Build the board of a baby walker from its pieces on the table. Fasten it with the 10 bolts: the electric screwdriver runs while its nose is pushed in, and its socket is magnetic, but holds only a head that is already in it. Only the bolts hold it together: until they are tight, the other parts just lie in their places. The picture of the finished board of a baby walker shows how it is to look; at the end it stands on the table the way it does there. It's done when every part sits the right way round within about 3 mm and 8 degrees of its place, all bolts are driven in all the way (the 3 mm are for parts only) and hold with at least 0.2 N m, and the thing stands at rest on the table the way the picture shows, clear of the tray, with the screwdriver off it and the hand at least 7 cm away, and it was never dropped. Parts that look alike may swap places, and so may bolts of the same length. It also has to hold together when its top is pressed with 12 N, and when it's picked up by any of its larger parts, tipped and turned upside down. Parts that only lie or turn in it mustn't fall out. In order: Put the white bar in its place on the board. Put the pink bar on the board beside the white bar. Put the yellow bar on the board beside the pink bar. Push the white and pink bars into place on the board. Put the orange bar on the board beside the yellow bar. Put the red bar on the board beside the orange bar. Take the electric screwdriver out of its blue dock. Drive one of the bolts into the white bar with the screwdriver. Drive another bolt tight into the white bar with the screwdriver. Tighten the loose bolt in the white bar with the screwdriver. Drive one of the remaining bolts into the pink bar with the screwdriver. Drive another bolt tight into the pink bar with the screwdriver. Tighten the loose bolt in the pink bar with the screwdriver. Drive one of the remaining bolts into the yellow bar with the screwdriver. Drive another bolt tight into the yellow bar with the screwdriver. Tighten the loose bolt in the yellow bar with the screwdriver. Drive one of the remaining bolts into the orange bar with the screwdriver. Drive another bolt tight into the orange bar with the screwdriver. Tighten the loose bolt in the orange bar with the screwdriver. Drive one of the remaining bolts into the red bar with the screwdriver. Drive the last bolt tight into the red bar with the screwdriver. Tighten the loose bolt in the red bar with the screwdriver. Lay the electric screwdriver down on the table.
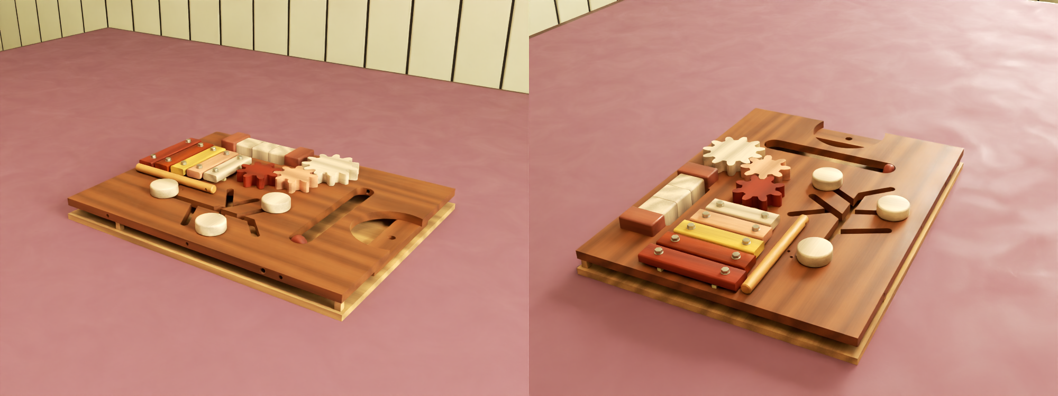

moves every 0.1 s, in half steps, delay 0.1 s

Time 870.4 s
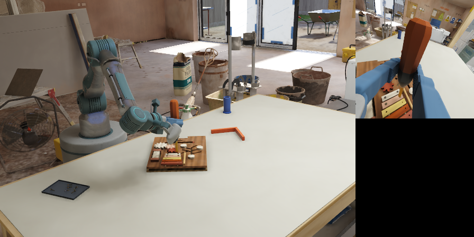C519 R497625612564533569574500432033e421556641

R415492467500518500500
R403496461500520503500
R401496460500520503500
R401496462499522502500
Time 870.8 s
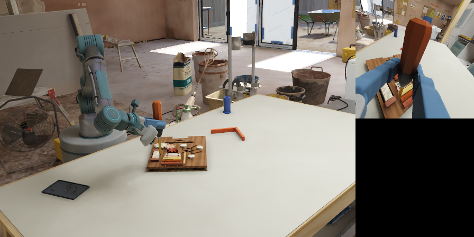C519 R478624604573534560563500423033e410551642

R402498463499522502500
R401496463500520503500
R403498462501520503500
R402500462499520502500
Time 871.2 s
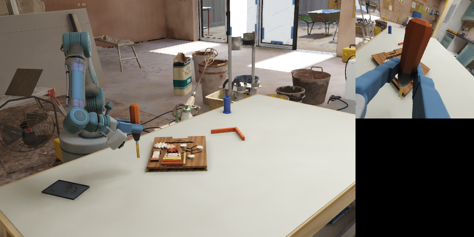C519 R454624594582535545548500412033e394547643

R400498461499520502500
R401496462500522500500
R401496462500522500500
R402496461499522502500
